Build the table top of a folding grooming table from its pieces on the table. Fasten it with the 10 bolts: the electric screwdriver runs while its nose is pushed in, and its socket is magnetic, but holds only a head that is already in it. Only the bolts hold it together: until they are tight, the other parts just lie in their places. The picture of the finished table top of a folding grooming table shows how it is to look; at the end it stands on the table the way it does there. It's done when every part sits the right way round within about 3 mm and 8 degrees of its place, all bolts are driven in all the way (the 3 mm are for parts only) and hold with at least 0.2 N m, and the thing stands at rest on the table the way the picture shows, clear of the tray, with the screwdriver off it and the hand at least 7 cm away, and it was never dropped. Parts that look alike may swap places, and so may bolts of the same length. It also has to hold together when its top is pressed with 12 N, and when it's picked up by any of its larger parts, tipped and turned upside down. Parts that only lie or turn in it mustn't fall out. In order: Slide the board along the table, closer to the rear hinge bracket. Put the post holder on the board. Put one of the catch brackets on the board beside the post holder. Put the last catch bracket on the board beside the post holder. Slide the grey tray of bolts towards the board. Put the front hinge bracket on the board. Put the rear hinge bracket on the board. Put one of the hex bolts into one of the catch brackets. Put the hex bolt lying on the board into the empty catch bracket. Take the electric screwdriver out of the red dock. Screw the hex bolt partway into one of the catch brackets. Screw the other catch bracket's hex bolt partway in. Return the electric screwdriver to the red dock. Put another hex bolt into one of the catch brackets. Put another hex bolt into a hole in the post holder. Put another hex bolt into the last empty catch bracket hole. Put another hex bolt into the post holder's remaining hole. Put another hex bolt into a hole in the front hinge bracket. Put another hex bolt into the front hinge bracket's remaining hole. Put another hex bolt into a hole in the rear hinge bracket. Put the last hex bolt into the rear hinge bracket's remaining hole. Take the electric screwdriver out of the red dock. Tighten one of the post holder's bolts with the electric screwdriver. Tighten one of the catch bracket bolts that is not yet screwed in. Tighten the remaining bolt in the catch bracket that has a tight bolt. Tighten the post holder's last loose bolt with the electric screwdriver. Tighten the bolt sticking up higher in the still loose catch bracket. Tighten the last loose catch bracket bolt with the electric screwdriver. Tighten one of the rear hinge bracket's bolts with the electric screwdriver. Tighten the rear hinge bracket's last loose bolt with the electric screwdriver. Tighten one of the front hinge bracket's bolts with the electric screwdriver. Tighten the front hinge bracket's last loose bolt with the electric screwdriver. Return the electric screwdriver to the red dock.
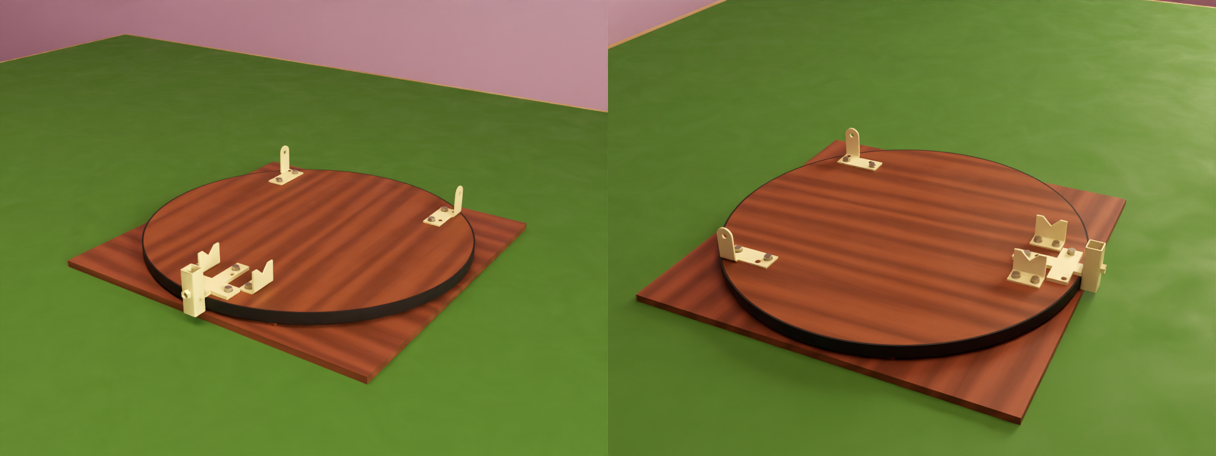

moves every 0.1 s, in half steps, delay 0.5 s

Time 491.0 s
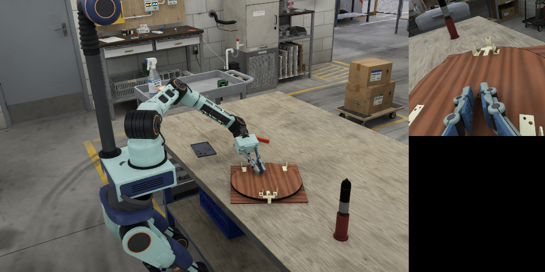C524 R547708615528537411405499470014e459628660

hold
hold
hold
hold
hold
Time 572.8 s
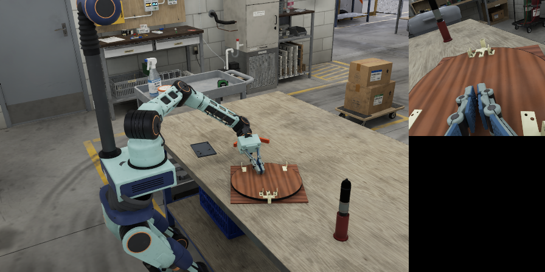C524 R547708615521537409403499478006e464631659

R500484476507476547500
R502486470508468559500
R504488466510464563500
R504490466510460561500
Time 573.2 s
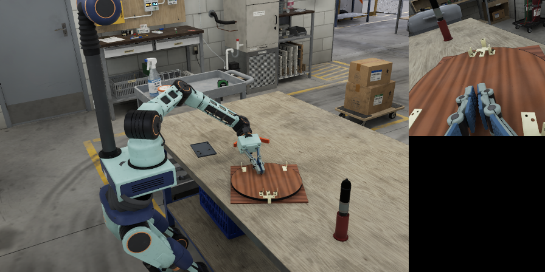C524 R547707615521538410403497476006e464630659

R504490466510456561500
R502492466510454559500
R504494466508452557500
R504494466509448553500
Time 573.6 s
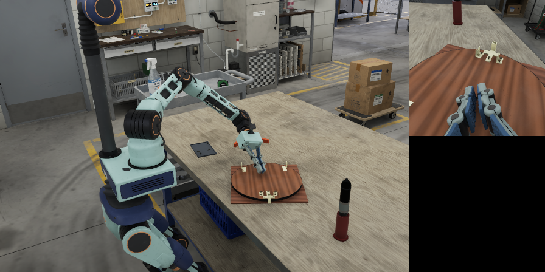C524 R547704609522550416417465457006e465615657

R504494464509444553500
R502494464511442549500
R502496464511440547500
R502496466509440541500
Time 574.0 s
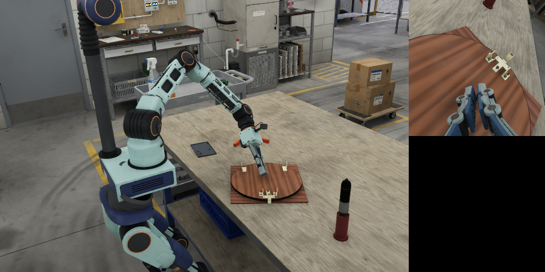C524 R548702602522566428457441432006e471594648

R504496464509436539500
R504496464510436537500
R504496462510434535500
R502496462510430531500
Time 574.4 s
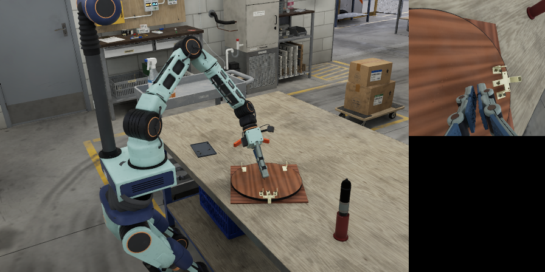C524 R549701594523579443512440421006e478578633

R502496464510428527500
R504496464511428523500
R504498464511428519500
R504498464511430515500
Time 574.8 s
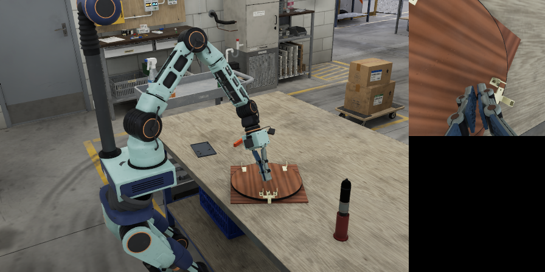C524 R550700586522589459562455436006e485566614

R504498466511432513500
R504498474509448509500
R501498480506466504500
R501500490502482502500
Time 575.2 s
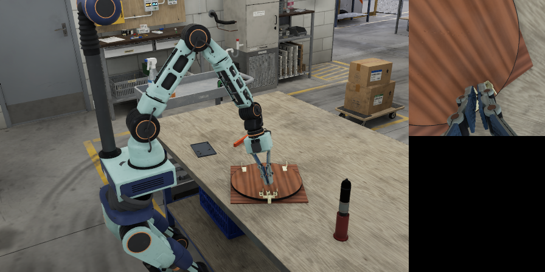C524 R551699579522595478593473476006e489559591

hold
hold
R500500500500500500500
hold
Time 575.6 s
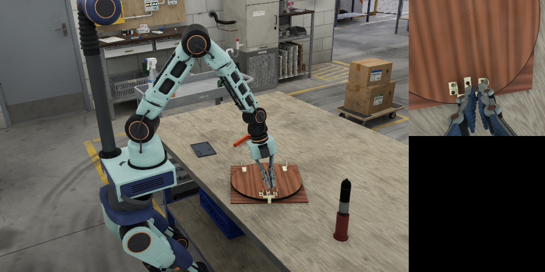C524 R552699573520598494597481517006e490557568

hold
hold
hold
hold
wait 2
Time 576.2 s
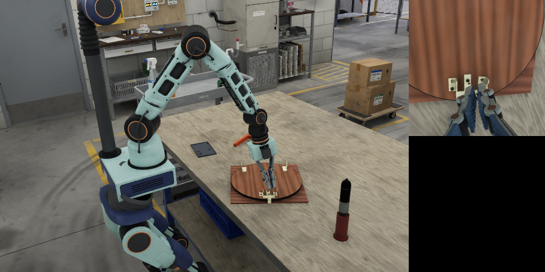C524 R552699572520598495596481522006e489557564

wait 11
R500502498
R501506492
R503510488
R503516484
R503520486
R502520494
R500516500
R500512500
R500508500
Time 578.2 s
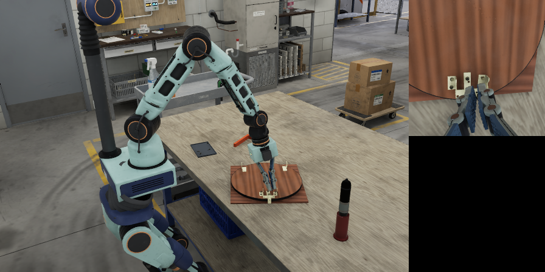C524 R552701570520598495596481522006e490558563

R500504500
R500504500
hold
hold
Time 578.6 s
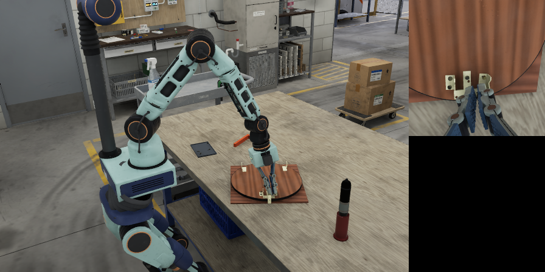C524 R553705569520598495596482522006e493560563

hold
hold
hold
hold
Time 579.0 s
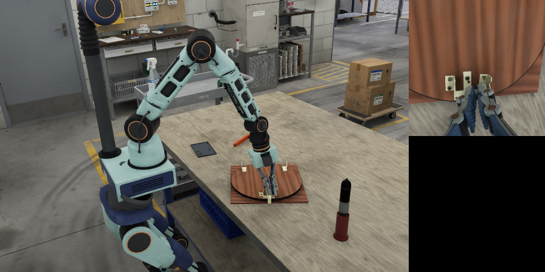C524 R553705569520598495596481522006e494561563

hold
hold
hold
hold
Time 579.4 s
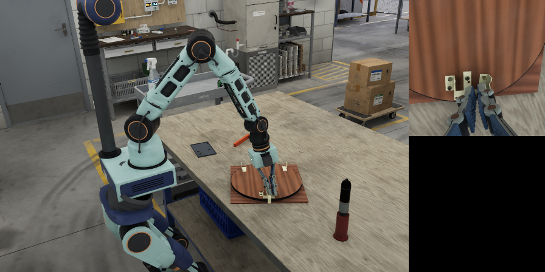C524 R553705569520598495596481522006e494561564

hold
hold
hold
hold
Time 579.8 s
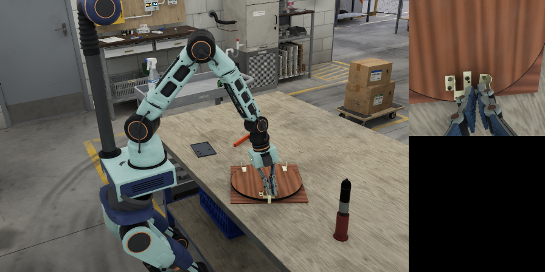C524 R553705569520598495596481522006e494561564

R500502502
hold
hold
R500502500
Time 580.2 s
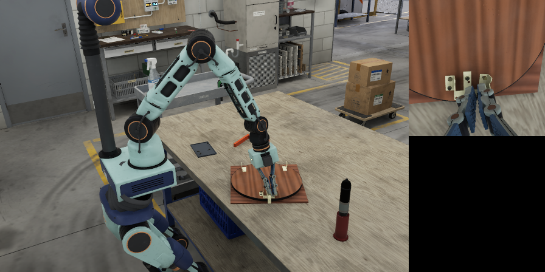C524 R553705569520598495596481522006e494561564

hold
R500502500
hold
hold
hold
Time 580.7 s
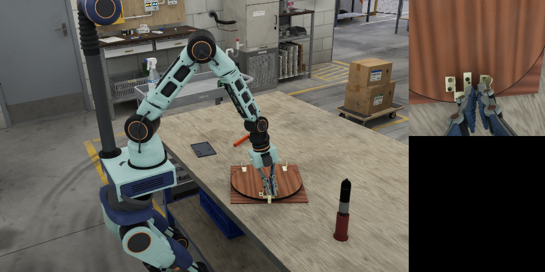C524 R553705569520598495596481522006e494561564

hold
hold
hold
hold
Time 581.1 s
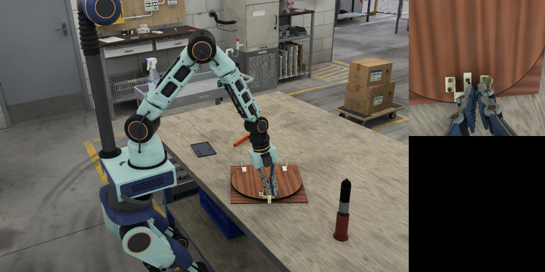C524 R553706569520598495596481522006e494561564

hold
hold
hold
hold
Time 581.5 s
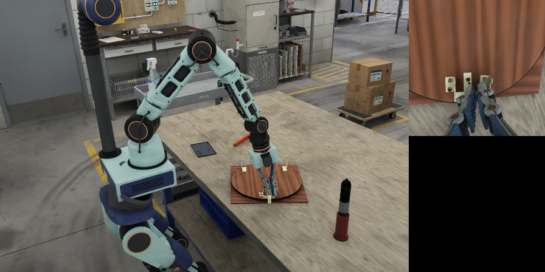C524 R553706569520598495596481522006e494561564

hold
hold
hold
hold
